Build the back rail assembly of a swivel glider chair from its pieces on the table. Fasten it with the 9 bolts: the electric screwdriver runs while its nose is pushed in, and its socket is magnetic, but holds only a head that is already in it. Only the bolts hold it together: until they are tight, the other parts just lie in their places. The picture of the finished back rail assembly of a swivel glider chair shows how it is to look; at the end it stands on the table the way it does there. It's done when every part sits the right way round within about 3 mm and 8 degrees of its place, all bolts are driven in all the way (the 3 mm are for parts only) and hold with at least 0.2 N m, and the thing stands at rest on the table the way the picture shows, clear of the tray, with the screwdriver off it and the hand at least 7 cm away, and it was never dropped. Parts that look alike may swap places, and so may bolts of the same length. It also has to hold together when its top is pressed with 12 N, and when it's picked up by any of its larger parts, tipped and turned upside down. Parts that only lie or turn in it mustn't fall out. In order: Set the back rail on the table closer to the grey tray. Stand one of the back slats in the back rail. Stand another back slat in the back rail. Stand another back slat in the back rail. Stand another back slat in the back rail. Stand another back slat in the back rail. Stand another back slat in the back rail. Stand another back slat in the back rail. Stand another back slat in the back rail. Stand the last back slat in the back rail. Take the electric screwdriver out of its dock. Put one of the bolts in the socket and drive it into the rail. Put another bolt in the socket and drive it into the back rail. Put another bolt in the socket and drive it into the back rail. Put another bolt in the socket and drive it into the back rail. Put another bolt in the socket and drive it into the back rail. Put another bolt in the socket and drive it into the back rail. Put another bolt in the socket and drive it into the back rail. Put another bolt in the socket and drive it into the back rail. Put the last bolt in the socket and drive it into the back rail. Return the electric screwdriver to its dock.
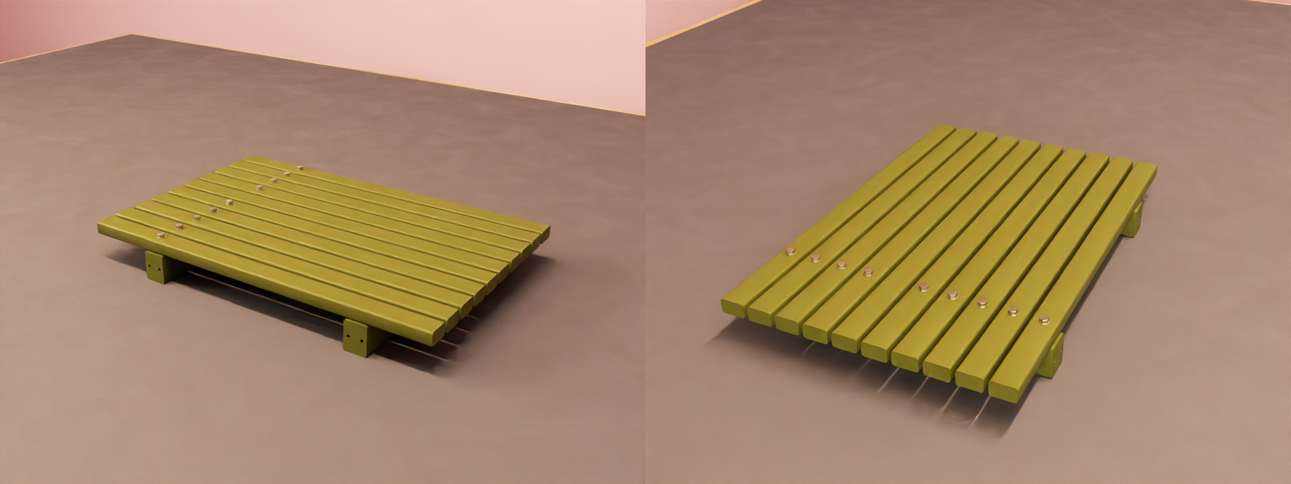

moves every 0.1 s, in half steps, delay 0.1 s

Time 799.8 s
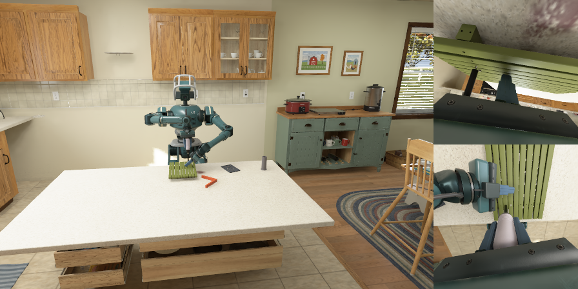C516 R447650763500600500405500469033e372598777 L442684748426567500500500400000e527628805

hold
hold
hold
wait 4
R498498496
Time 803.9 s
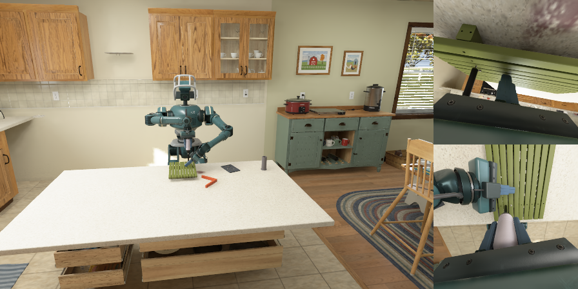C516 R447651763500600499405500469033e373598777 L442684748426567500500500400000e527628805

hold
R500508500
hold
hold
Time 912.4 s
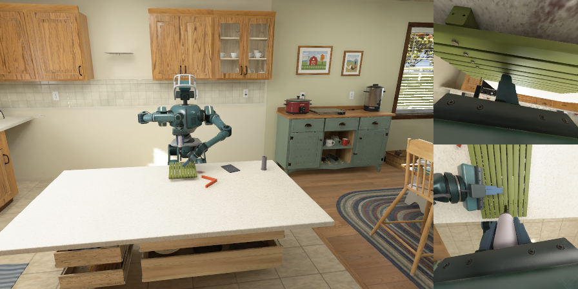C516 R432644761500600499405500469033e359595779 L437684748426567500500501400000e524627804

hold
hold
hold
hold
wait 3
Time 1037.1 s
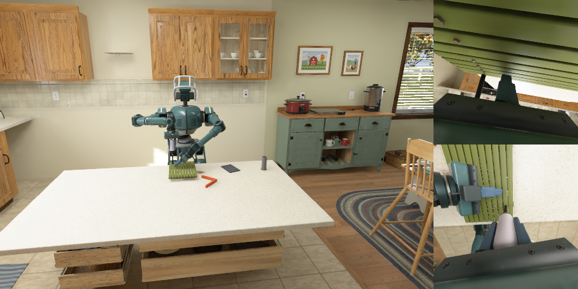C516 R416651758500600499405500469033e345602784 L421683746426567500501500400000e509615795

hold
hold
hold
Re505552496
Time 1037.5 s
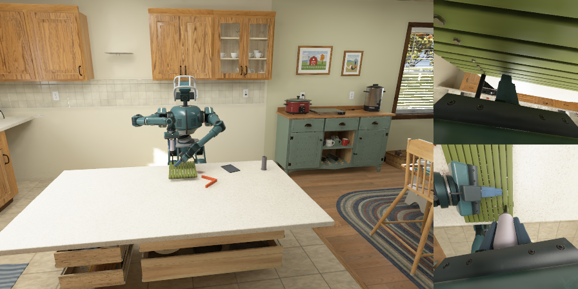C516 R416651758500600499405500469033e345602784 L421683746426567500501500400000e509615795

hold
hold
hold
R501510502
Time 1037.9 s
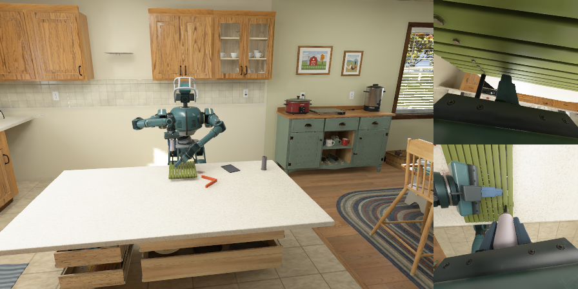C516 R416651758500600499405500469033e345608783 L421683746426567500501500400000e510616795

hold
hold
hold
hold
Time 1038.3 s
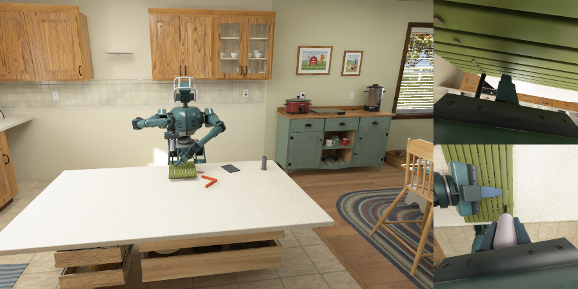C516 R416652758500600499405500469033e345608783 L421683746426567500501500400000e510616795

R500508500
hold
R500510500
hold
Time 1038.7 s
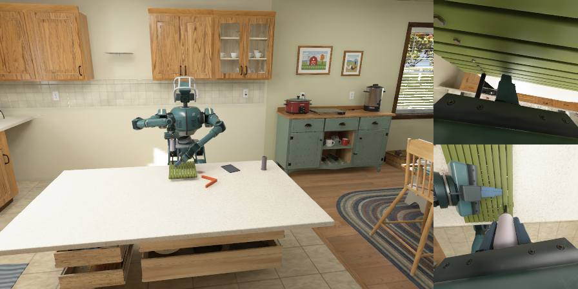C516 R416652758500600499405500469033e345608783 L421683746426567500501500400000e510616795

hold
hold
hold
hold
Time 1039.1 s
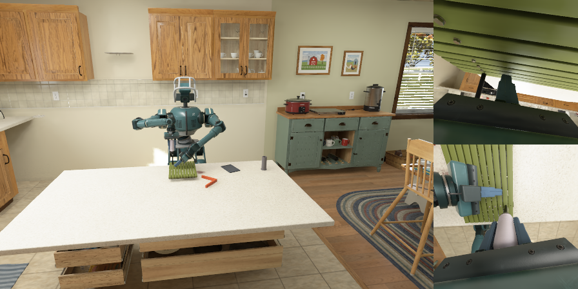C516 R416652758500600499405500469033e345608783 L421683746426567500501500400000e510616795

R501510502
hold
hold
hold
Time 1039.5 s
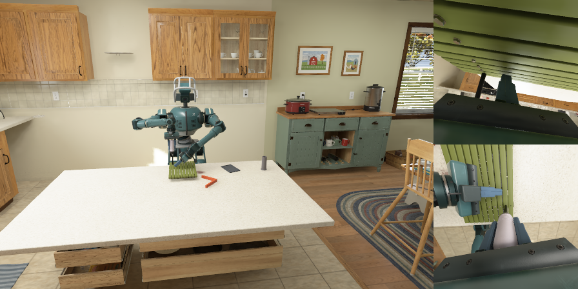C516 R416652758500600499405500469033e345608783 L421683746426567500501500400000e510616795

hold
hold
hold
R500510500
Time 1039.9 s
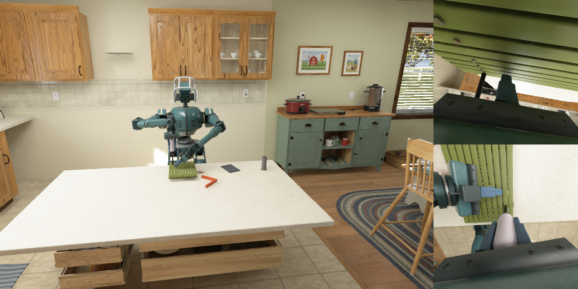C516 R416652758500600499405500469033e345608783 L421683746426567500501500400000e510616795

hold
hold
hold
hold
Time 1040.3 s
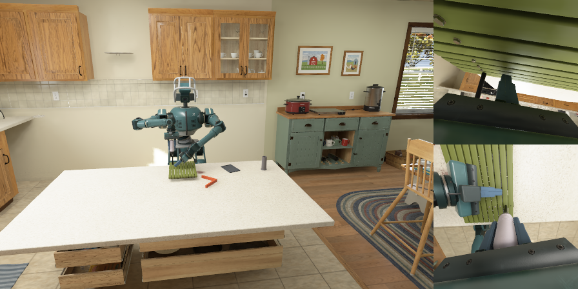C516 R416652758500600499405500469033e345608783 L421683746426567500501500400000e510616795

hold
R501510502
hold
hold
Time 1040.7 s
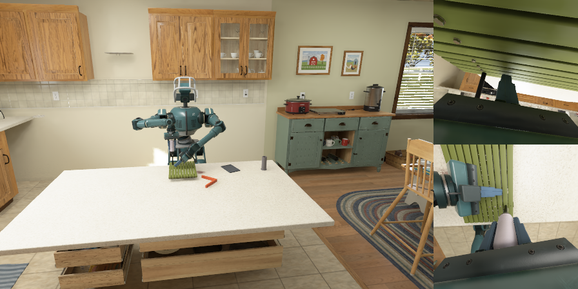C516 R416653758500600499405500468033e345608783 L421683746426567500501500400000e510616795

hold
hold
hold
hold
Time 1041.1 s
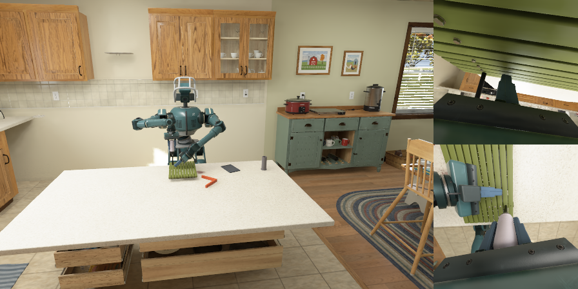C516 R416653758500600499405500469033e345608783 L421683746426567500501500400000e510616795

hold
Re509554496
hold
hold
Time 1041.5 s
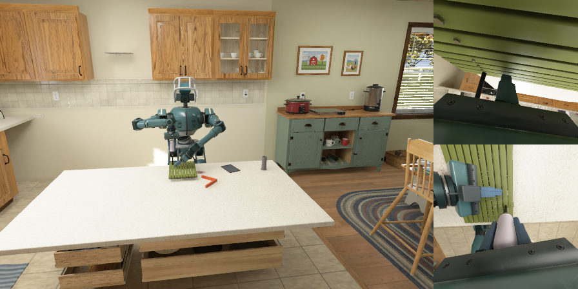C516 R416653758500600499405499469033e346615782 L421683746426567500501500400000e510617795

hold
hold
hold
hold
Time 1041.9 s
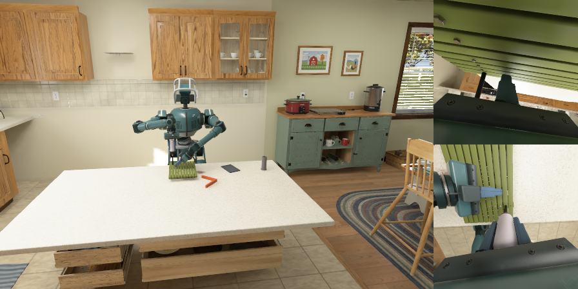C516 R416652758500600499405500469033e346615782 L421683746426567500501500400000e510617795

hold
hold
hold
hold
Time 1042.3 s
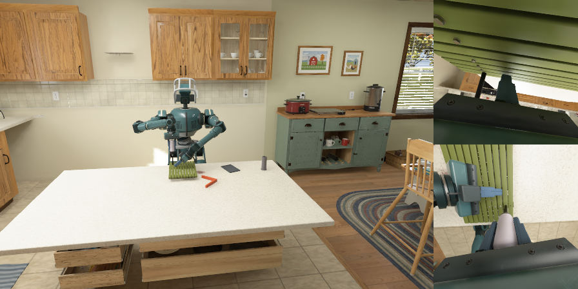C516 R416652758500600499405500469033e346615782 L421683746426567500501500400000e510617795

hold
hold
hold
hold
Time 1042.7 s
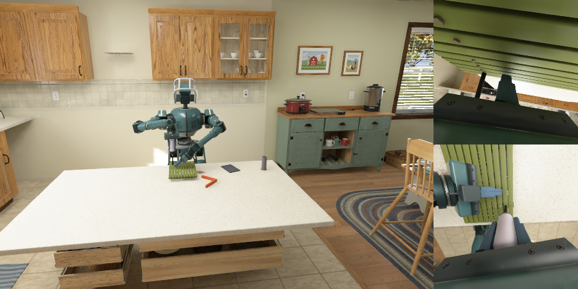C516 R416652758500600499405500469033e346615782 L421683746426567500501500400000e510617795

hold
hold
hold
hold
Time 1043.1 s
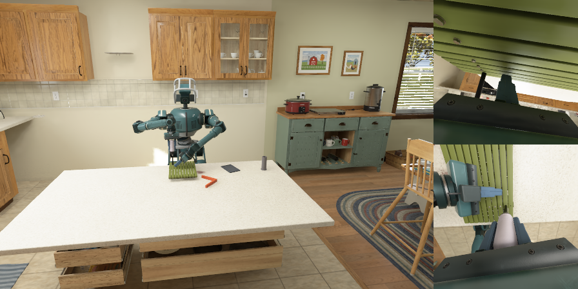C516 R416653758500600499405500469033e346615782 L421683746426567500501500400000e510617795

hold
hold
hold
hold
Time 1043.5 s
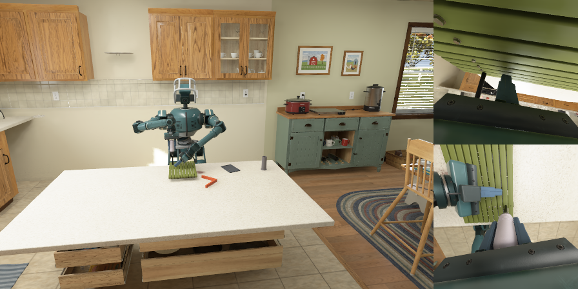C516 R416653758500600499405500469033e346615782 L421683746426567500501500400000e510617795

hold
hold
hold
hold
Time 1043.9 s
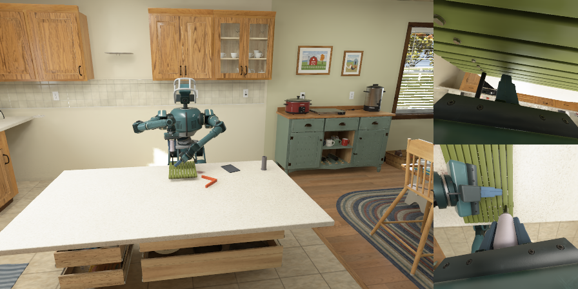C516 R416653758500600499405500469033e346615782 L421683746426567500501500400000e510617795

hold
hold
hold
hold
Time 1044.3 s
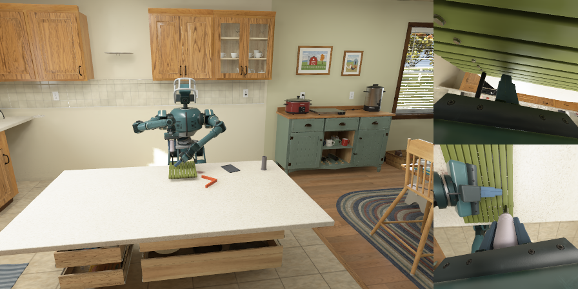C516 R416653758500600499405500469033e346615782 L421683746426567500501500400000e510617795

hold
hold
hold
hold
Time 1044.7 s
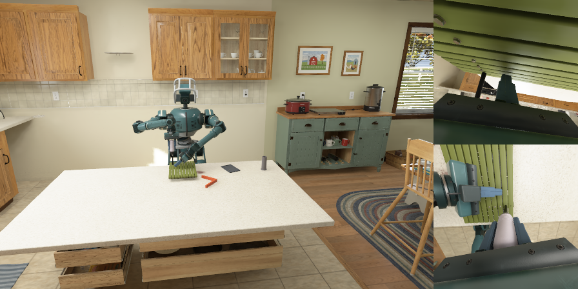C516 R416653758500600499405500469033e346615782 L421683746426567500501500400000e510617795

hold
hold
hold
R500508500
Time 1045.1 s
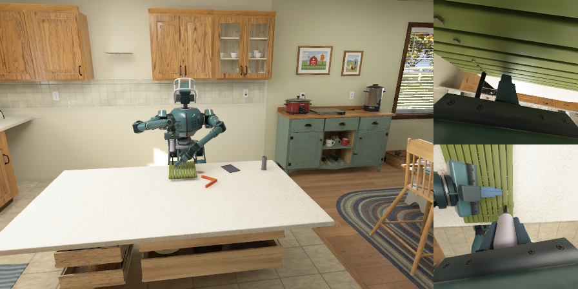C516 R416653758500600499405500469033e346615782 L421683746426567500501500400000e510617795

R501502502 L499502498
R501494502e498486501 L499504498
R501488502 L497504499
R499484503e498476501 L497504499
